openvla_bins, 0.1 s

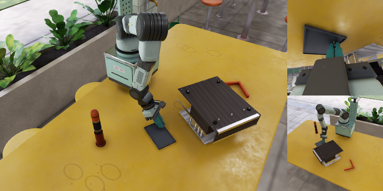R 88 145 1148, 49 76 42, 39 -62 68, 6. Camera 911, 0 -73 -68

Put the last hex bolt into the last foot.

130 124 122 125 129 121 1
